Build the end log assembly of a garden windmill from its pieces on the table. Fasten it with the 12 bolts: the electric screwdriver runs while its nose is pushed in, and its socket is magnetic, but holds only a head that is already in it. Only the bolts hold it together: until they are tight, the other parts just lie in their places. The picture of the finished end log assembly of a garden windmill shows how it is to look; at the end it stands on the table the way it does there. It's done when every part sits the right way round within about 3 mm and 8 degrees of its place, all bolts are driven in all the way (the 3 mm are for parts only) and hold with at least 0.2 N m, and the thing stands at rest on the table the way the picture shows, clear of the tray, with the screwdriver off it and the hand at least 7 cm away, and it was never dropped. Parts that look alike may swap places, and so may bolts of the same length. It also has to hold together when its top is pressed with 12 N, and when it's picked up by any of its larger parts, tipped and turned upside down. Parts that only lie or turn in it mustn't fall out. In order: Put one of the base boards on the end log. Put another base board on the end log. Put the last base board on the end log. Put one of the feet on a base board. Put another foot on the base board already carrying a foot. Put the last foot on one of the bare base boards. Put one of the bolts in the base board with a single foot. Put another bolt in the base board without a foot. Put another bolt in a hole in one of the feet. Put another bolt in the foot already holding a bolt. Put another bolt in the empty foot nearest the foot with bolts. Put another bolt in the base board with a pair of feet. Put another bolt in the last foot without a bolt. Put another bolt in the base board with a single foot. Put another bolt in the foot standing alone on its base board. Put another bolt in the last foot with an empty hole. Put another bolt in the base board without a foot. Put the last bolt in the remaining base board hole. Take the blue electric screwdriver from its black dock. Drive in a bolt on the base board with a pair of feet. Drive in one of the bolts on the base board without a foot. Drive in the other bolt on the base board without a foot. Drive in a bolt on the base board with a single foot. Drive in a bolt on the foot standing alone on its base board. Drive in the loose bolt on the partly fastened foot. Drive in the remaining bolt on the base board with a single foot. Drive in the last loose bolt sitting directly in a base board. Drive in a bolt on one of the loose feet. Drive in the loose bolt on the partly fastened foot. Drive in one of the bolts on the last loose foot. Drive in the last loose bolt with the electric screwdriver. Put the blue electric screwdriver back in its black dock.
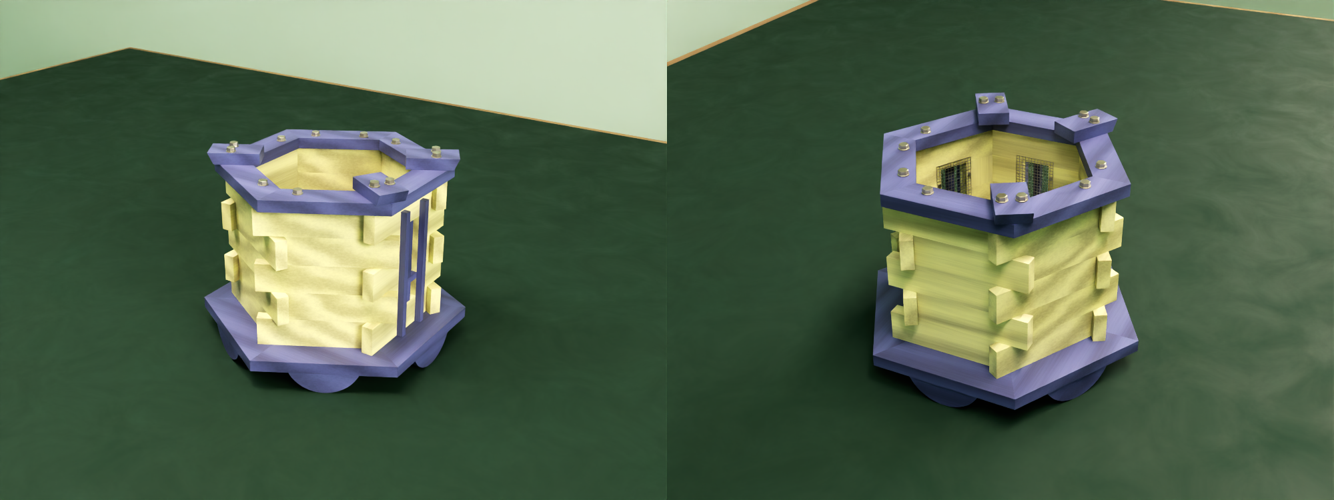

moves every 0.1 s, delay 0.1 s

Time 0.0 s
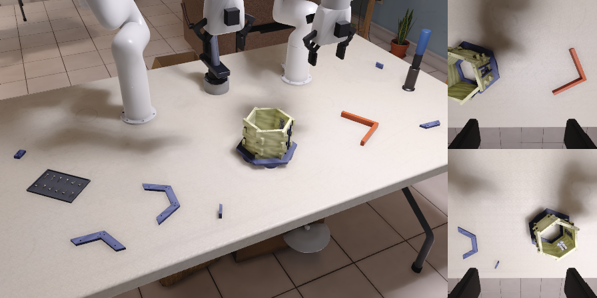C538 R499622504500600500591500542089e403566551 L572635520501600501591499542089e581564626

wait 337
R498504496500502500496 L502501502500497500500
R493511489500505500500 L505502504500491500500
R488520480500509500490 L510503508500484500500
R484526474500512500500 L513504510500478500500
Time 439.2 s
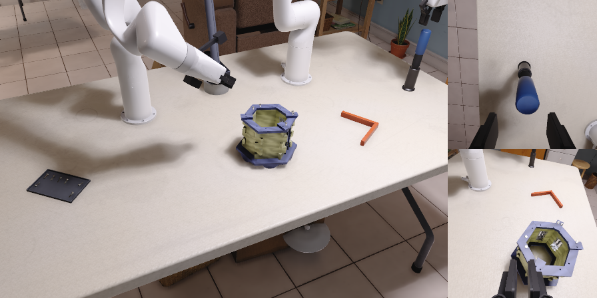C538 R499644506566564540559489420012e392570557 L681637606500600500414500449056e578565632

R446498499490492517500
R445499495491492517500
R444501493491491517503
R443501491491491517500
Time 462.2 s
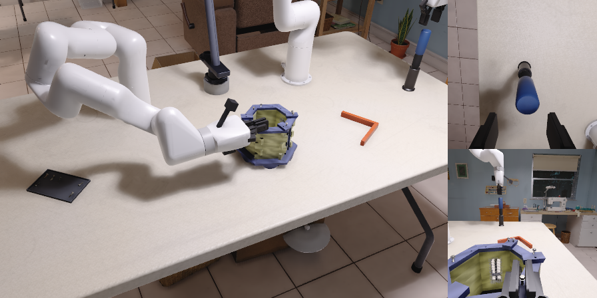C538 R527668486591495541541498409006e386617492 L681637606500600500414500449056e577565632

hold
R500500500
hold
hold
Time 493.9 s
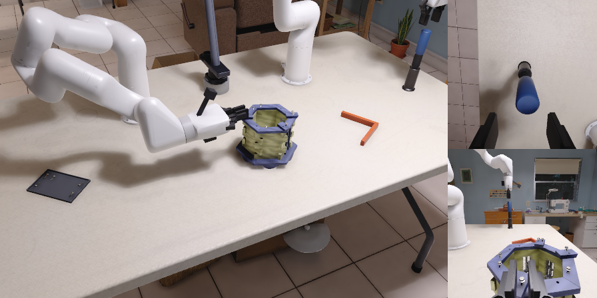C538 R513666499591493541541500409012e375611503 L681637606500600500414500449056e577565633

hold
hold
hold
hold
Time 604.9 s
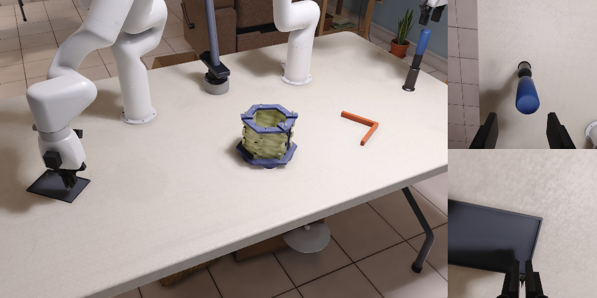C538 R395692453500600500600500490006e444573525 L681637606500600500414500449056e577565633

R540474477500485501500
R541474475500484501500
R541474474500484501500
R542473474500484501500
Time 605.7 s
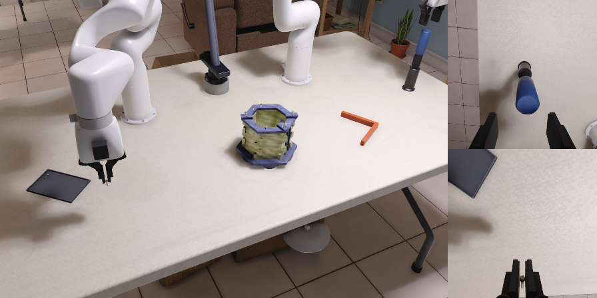C538 R429670433497600498594504534006e448571533 L681637606500600500414500449056e577565632

R541474476500484502500
R543475478500484501500
R543479485500484501500
R546486496500484501500
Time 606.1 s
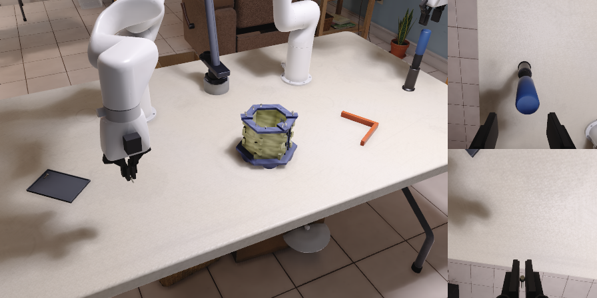C538 R446659424494600497583506555006e452574531 L681637606500600500414500449056e577565632

R548492506500484502500
R549498515500484502500
R549500521500484503500
R548501522500485504500
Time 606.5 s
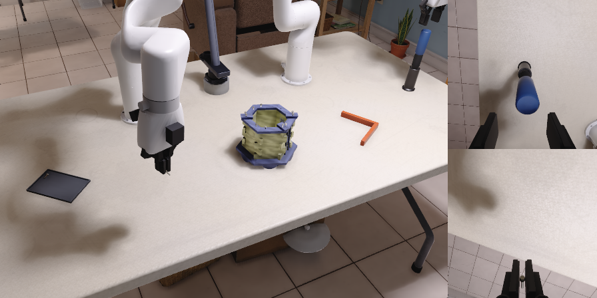C538 R466657428493600495568508573006e454574533 L681637606500600500414500449056e577565632

R548500521500485505500
R547501520500486508500
R545501519499486510500
R543500519498486512500
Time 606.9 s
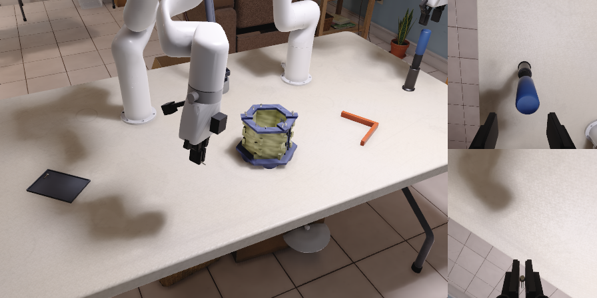C538 R486657436485599493551514585006e457574539 L681637606500600500414500449056e577565632

R541498517496487513500
R541500517496488515500
R542500517496487516500
R542499517496487516500
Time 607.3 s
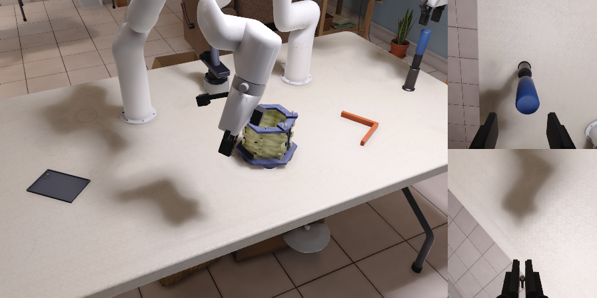C538 R503657444468593484530526592006e465579543 L681637606500600500414500449056e577565632

R539498517496488516500
R538499519497488516500
R536500522497488516500
R528500529498489516500e519520517
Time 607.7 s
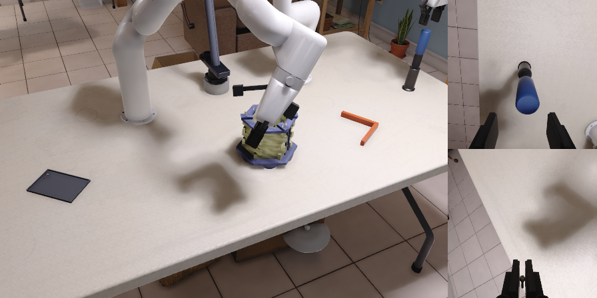C538 R519656451453583472506535593006e476587547 L681637606500600500414500449056e577565633

R518501537499490517500
R512499541500491518500
R511499543501492519500
R510500544501493519500
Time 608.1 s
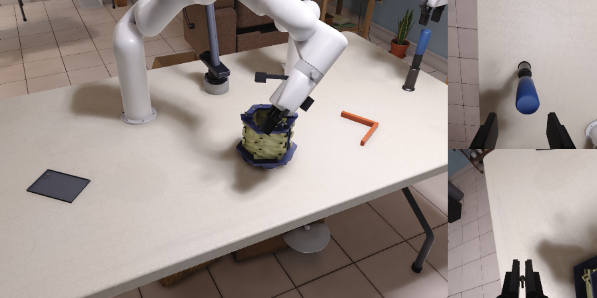C538 R526656467439570463484535592006e482594555 L681637606500600500414500449056e577565632

R510501545502494520500
R510500544502494520500
R510501545503495520500
R510500544502495519500
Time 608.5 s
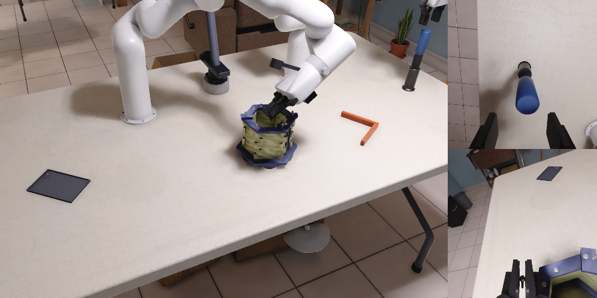C538 R531656485426552457466526590006e487602561 L681637606500600500414500449056e577565632

R509500542502495520500
R509501544503494520500
R508501543502494520500
R508501543502495520500
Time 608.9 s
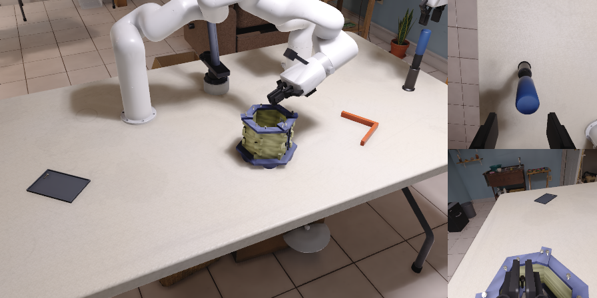C538 R534656503419532452453512587006e491613566 L681637606500600500414500449056e577565632

R508503540502495518500
R505507529502497513500
R502511516501499508500
R500515505500500504500
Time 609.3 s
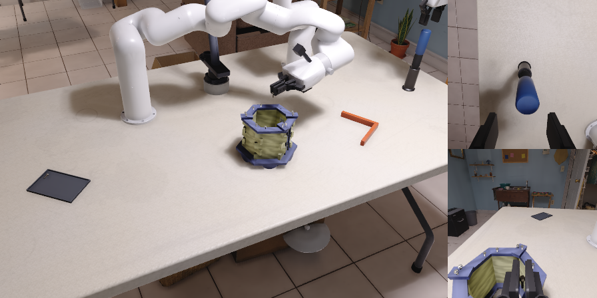C538 R537657518417516446446499584006e494625569 L681637606500600500414500449056e577565632

R500516501
R500510500
hold
hold
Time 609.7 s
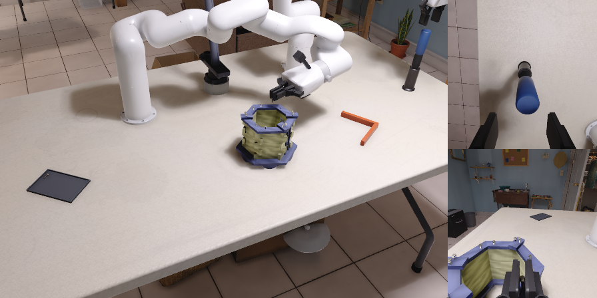C538 R537662518417513446446498584006e495631568 L681637606500600500414500449056e577565632

hold
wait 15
R500501500
R500502499
R501505498
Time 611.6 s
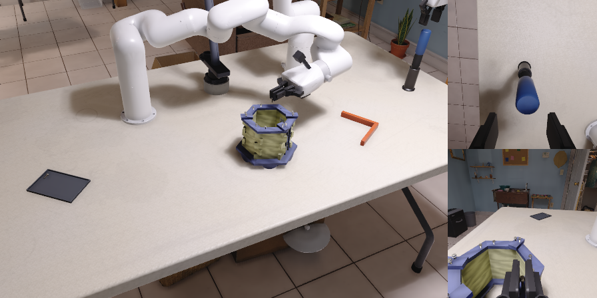C538 R537662518417514446446498584006e495630569 L681637606500600500414500449056e577565632

R501506498499500499500
R500506499
R500504499
R500504499
